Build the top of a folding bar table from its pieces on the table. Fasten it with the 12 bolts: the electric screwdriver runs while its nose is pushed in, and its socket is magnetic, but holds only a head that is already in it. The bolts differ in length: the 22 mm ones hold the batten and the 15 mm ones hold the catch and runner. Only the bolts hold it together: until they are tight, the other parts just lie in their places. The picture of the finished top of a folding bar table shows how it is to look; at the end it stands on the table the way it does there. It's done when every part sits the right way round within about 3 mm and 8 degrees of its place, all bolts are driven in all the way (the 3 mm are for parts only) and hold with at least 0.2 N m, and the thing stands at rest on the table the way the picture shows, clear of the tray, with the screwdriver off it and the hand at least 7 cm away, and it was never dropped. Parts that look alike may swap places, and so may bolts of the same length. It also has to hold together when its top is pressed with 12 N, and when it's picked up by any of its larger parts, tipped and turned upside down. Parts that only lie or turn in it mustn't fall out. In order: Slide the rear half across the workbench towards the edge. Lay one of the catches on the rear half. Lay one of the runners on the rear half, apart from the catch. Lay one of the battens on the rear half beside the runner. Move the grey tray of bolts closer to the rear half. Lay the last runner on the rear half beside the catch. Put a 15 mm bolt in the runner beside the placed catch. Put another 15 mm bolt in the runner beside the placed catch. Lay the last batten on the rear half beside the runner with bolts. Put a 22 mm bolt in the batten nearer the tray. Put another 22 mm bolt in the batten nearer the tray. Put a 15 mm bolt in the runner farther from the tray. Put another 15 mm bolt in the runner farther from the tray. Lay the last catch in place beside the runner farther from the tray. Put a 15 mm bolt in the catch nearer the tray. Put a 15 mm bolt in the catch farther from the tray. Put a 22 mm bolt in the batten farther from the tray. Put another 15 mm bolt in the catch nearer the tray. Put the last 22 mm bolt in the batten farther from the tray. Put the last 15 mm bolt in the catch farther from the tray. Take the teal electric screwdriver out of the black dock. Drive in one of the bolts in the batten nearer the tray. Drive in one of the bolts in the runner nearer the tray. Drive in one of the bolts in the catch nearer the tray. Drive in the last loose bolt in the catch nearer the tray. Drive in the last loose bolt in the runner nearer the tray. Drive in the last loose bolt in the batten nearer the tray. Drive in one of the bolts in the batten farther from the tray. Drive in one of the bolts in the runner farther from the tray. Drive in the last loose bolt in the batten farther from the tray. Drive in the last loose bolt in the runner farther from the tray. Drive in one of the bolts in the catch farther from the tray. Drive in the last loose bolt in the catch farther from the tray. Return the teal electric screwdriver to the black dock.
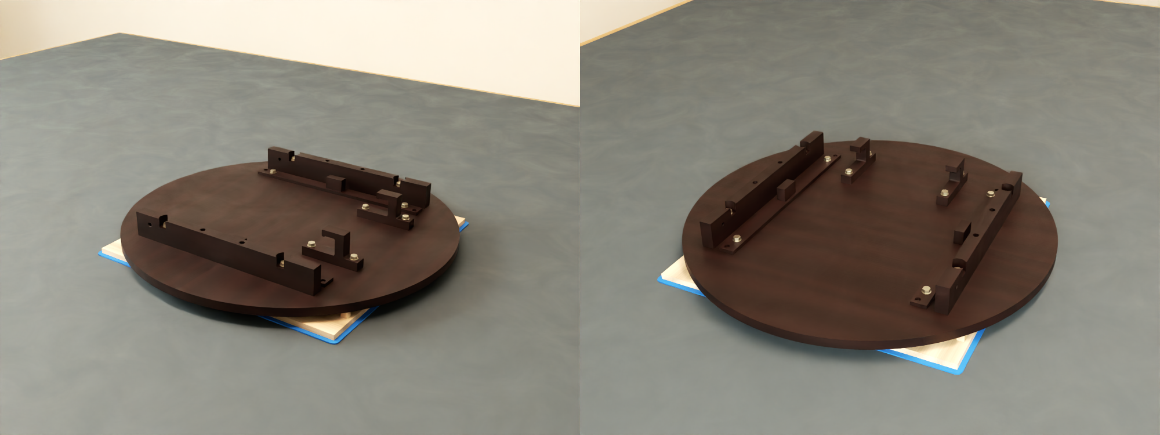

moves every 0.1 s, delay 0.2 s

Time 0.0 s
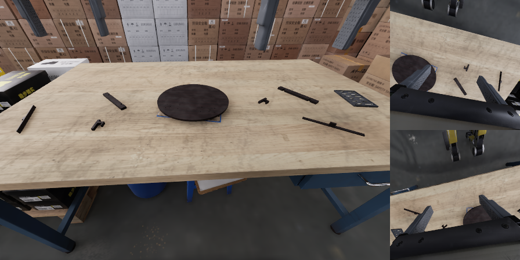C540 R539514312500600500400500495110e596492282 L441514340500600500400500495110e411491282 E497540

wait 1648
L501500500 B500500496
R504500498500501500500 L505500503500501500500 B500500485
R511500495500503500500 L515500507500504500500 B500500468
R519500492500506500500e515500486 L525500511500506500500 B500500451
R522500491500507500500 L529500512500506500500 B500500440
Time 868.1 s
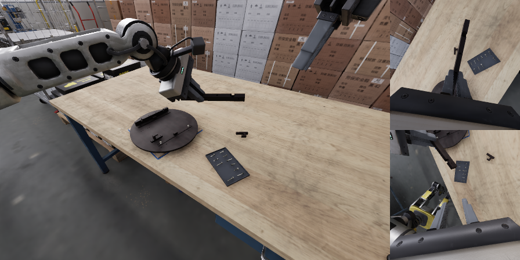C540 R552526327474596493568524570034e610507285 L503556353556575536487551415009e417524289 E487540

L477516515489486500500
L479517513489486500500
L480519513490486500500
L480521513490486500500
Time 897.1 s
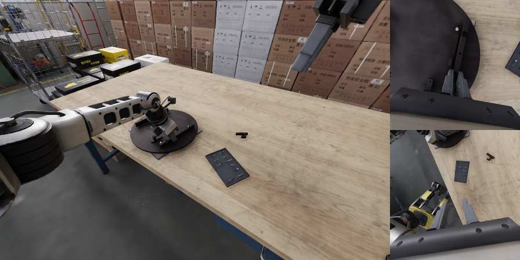C540 R552526327474596493568524570034e610507285 L478611369525594523569500428009e433544293 E487540

hold
hold
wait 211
L500497500
L500493500
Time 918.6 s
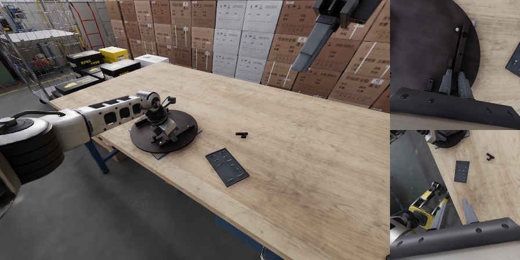C540 R552526327474596493568524570034e610507285 L478611369525594523569500428016e433544293 E487540

L500487500
L500481500
L500475500
L499470499
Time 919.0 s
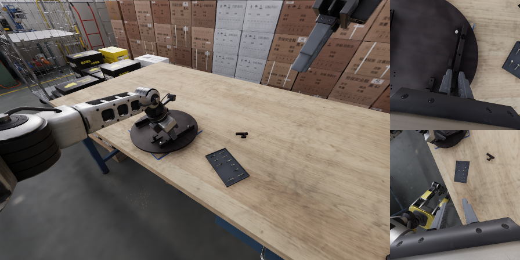C540 R552526327474596493568524570034e610507285 L478605369525594523569500428016e432541293 E487540

L497463498
L494458497
L493454494
L490453491
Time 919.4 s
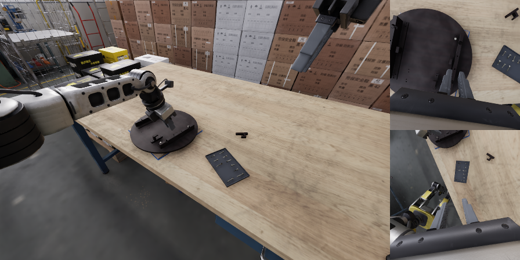C540 R552526327474596493568524570034e610507285 L477590368525594524569500428016e427533292 E487540

L486455488
L482459484
L477462481
L472465478
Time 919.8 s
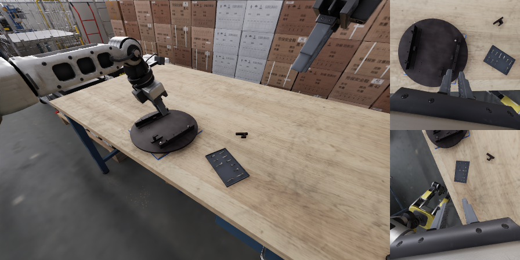C540 R552526327474596493568524570034e610507285 L471570363525594524569500428016e418523289 E487540

L469470474
L467474470
L466477467
L465478466
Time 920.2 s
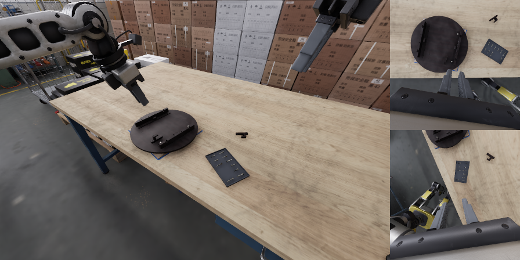C540 R552526327474596493568524570034e610507285 L458557352525594524569500428016e403517280 E487540

L465480466
L467483467e473493468
L470485470
L474488474
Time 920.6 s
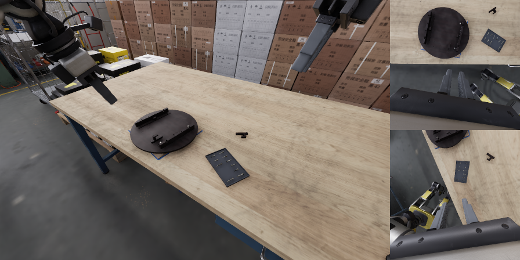C540 R552526327474596492568524570034e610507285 L443548337525594524569500428016e390514266 E487540

L479492480
L484495485
L490498491
L495501495
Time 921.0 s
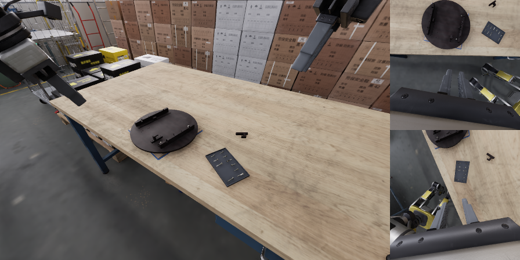C540 R552526327474596493568524570034e610507285 L433544328525594524569500428016e383514257 E487540

L498501498
hold
hold
hold
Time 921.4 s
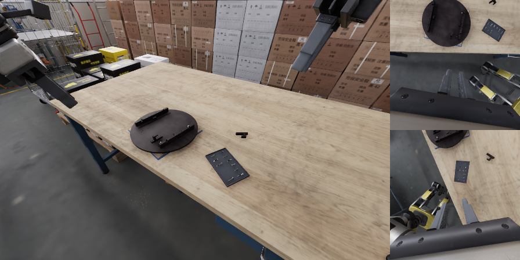C540 R552526327474596493568524570034e610507285 L432544327525594523569500428016e382514256 E487540

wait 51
R500498500
R499495500
R497496501500497502500
R494501502500493504500
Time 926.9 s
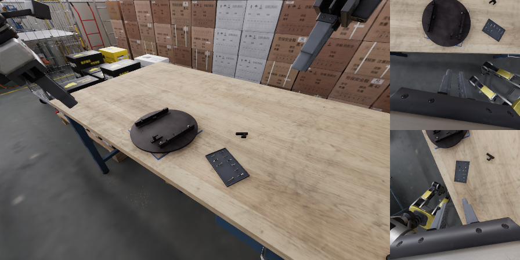C540 R552525327474596493568524570034e610506285 L432544327525594523569500428016e382514256 E487540

R492512502499490506500
R490523503499487508491
R491530503500485509500
R492533502501484510500
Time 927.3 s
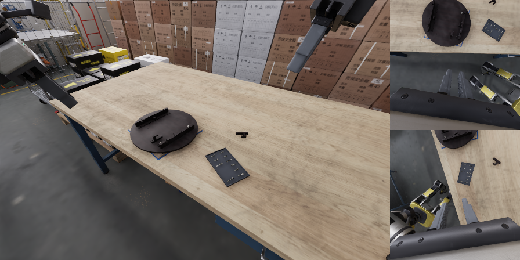C540 R548530328467594488555529578034e610509286 L432544327525594523569500428016e382514256 E487540

R492535501501485510500
R492536501501485510500
R492535501501485511491e504513499
R493534501502485512500
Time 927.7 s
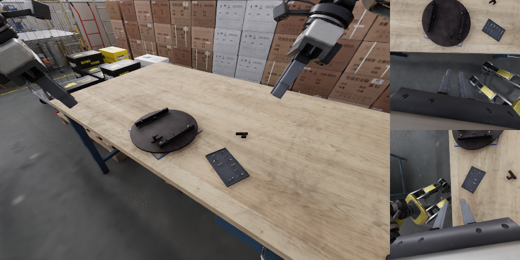C540 R545545329458588480530534589025e612517287 L432544327525594523569500428016e382514256 E487540

R494535501503486512494 L500500500
R495537500503486511500
R496537500503487512500
R496537500503487512500
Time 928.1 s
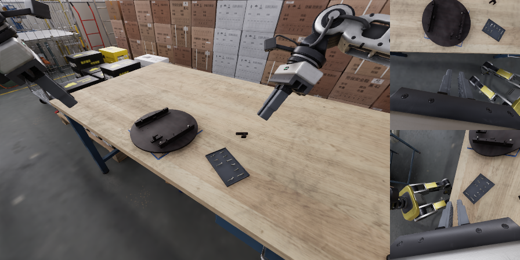C540 R542560329448581473504534594011e613523287 L432543327525594524569500428016e382514256 E487540

R497536501504487512500
R497535501504487513500
R499534501504488514500e497511505
R500534500505488513500
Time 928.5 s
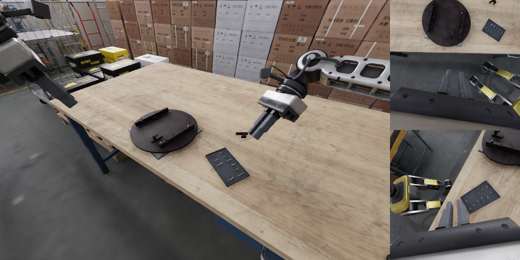C540 R541576329440572466479528594011e613529288 L432543327525594524569500428016e382514256 E487540

R499534500506489513500
R497534500506489514500
R497534500506490514500
R498535498505490513500
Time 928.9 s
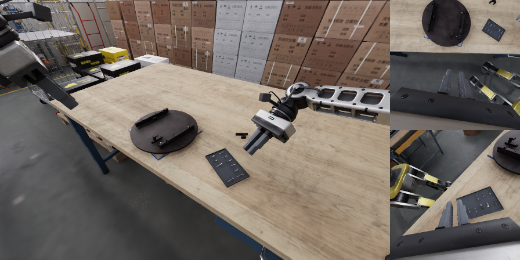C540 R540591330432562460459514590011e611536291 L432544327525594523569500428016e382514256 E487540

R499533498504492510500
R500528499503495507500
R501521499502498504500
R501514500
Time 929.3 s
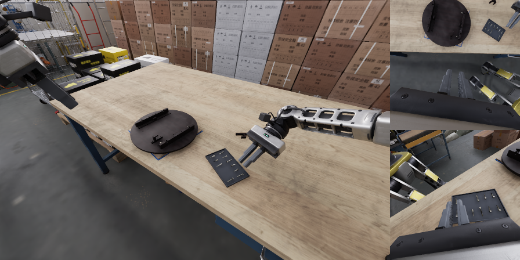C540 R539605329428553455448501585011e606544295 L432544327525594523569500428016e382514256 E487540

R500507500
hold
R500500500
hold
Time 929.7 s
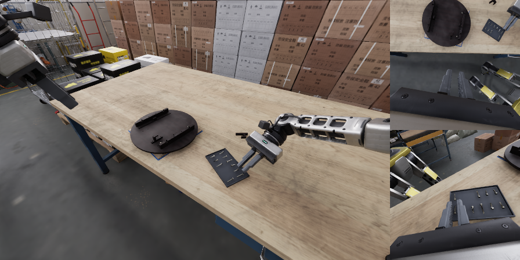C540 R540609329428553455447500585011e605546295 L432544327525594523569500428016e382514256 E487540

hold
R500500500
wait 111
R497501498
R494503496e500497501
R489505492500501500500
R484506489500502500500
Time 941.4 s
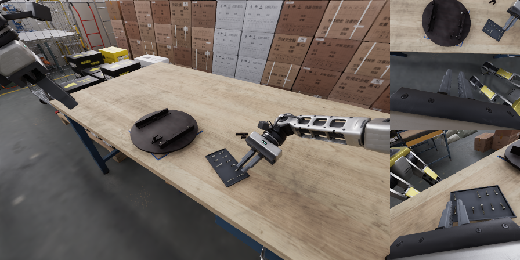C540 R538610328428553456448500585011e605546296 L432544327525594523569500428016e382514256 E487540

R484507489
R488508493500501500503
R493507497
R497505498500498500494
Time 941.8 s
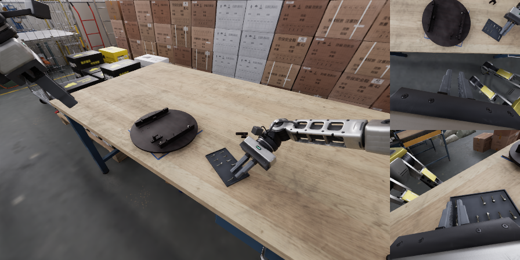C540 R532612324427553457449500586014e605546295 L432544327525594523569500428016e382514256 E487540

R499503500500496500500
R499502501500495500500
R500501501500495500500
R499501500500496500500
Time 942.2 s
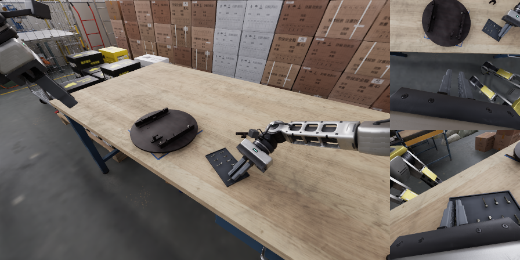C540 R531614324429553454445500584007e603547297 L432544327525594523569500428016e382514256 E487540

R500502500501497500500
R500503499
R500503499
hold
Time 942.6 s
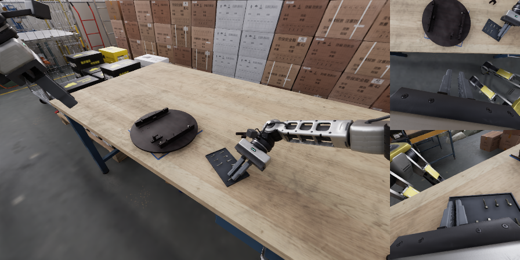C540 R531615324431553451441499581007e601548298 L432544327525594523569500428016e382514256 E487540

hold
R500502500499500499495
hold
hold
hold
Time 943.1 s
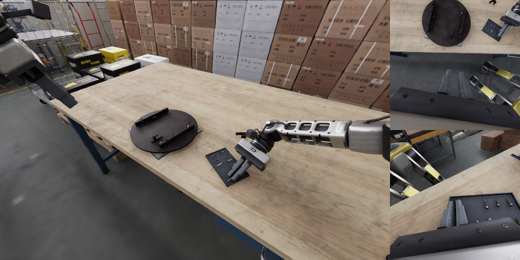C540 R531615324431553450441500581006e601548299 L432544327525594524569500428016e382514256 E487540

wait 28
R500499499
R500495500501500500500
R500487501504499501500
R499481503507498501500
R496480505511497502500
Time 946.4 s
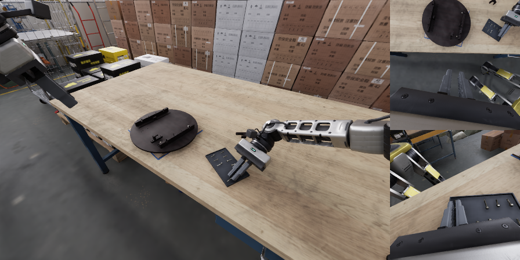C540 R531613324431553451441499581006e602547298 L432544327525594523569500428016e382514256 E487540

R493481506514495503500
R490483507516494503500
R486484508517493503500
R484487508517493502500e499489503
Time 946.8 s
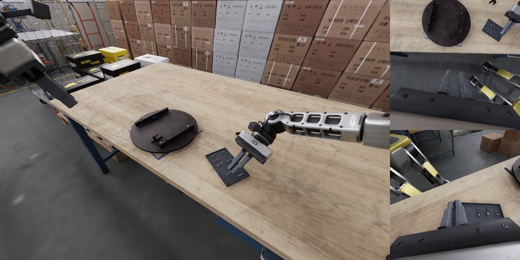C540 R529605326432560457437483576006e605543296 L432544327525594523569500428016e382514256 E487540

R484489508517493502500
R484490509517493501500
R483491511517493501500
R481492512517492501500
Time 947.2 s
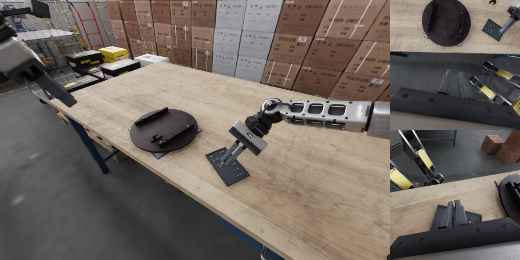C540 R522599330435568466430463562006e604538298 L432543327525594523569500428016e382514256 E487540

R481493512517492500500
R481495512516492499500
R481495512516491499500
R481495512516491499500
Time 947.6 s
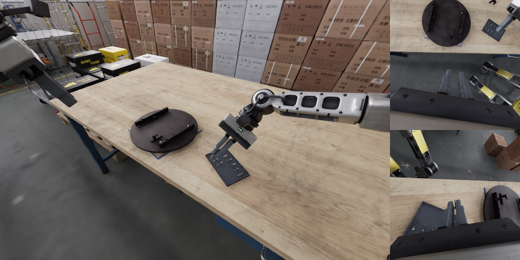C540 R514595335438575477424450542006e600536302 L432543327525594523569500428016e382514256 E487540

R481495511516491499500
R482495511516490498500
R482495511516490497500
R481496511515491497500
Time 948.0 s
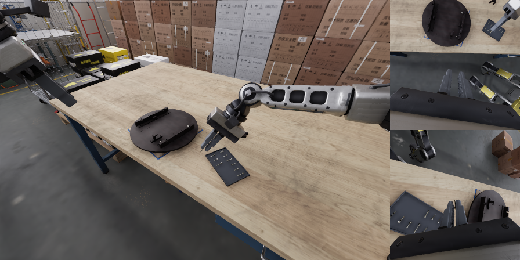C540 R506593340442581487419444518006e594534306 L432543327525594523569500428016e382514256 E487540

R480497511515490497500
R480498511515490496500e480491511
R480498512515490496500
R480499513515489495500
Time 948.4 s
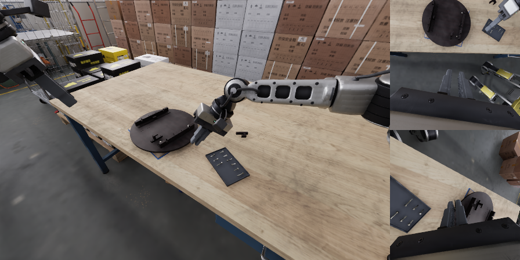C540 R498592345448585498415448492006e587532310 L432543327525594523569500428016e382513256 E487540

R481500512514489494500
R482499512514490494500
R482499512513490494500
R482500512513489494500
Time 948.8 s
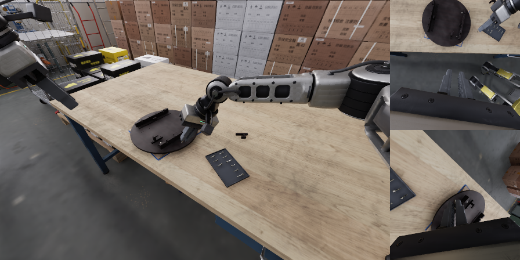C540 R489593350454589509415459468006e577530314 L432545327525594523569500428016e382514256 E487540

R481502511513489493500
R481503511513489493500
R482504512513489492500
R484507511512489492500
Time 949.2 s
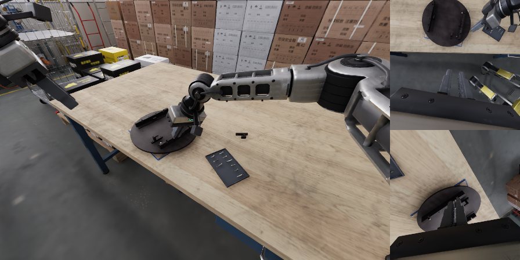C540 R481593355461590519418476448006e566528317 L432544327525594523569500428016e382514256 E487540

R485509509511490492500
R489514507509492494500
R493517505506494496500
R497515503503497498500
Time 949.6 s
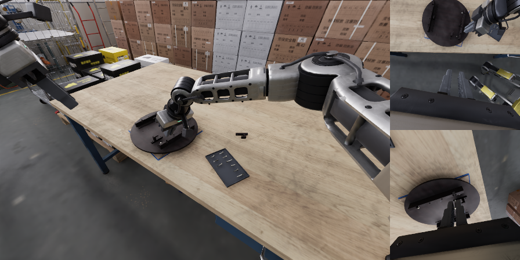C540 R474597360468590529426496433006e556529318 L432544327525594523569500428016e382514256 E487540

R498510500501499499500
hold
hold
R500501500
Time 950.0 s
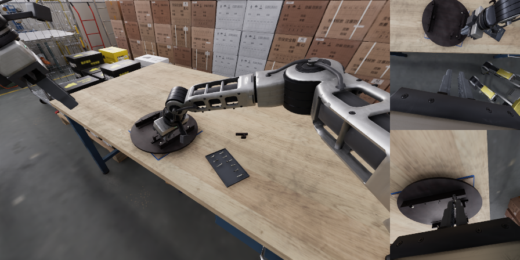C540 R473602361470590531429501430006e554531318 L432544327525594523569500428016e382514256 E487540

hold
R500500500
hold
hold
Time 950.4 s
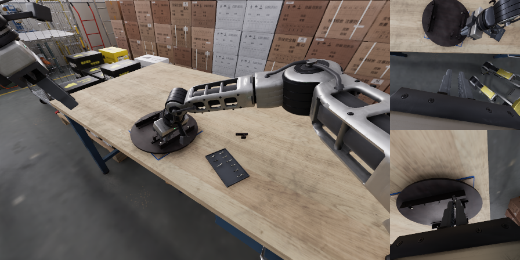C540 R473602361470590531429501430006e554531318 L432544327525594523569500428016e382514256 E487540

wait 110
R500501500
R500502501
R500504501
R500506501
R500506501
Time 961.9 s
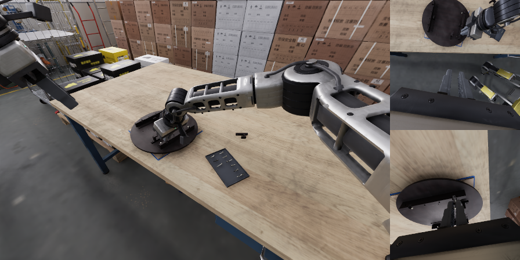C540 R473603361470590531429500430006e554532318 L432544327525594523569500428016e382514256 E487540

R500504501
R500502500
R500501500
hold
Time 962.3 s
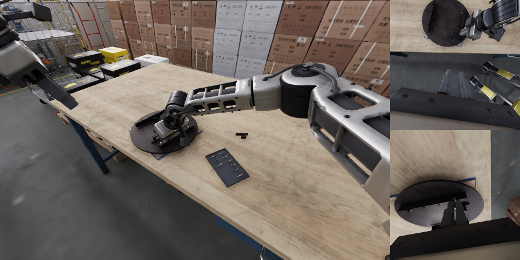C540 R473605361470590531429501430006e553533318 L432544327525594523569500428016e382514256 E487540

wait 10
R500501500
R500502500
R500503500
R500503500
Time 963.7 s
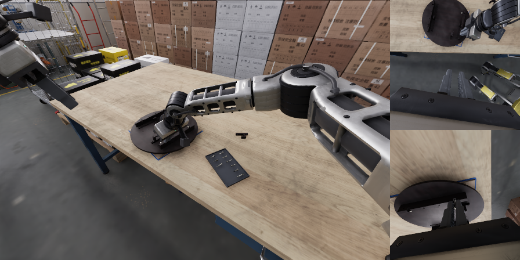C540 R473605361470590531429501430006e553533318 L432544327525594523569500428016e382514256 E487540

R500502500
hold
hold
hold
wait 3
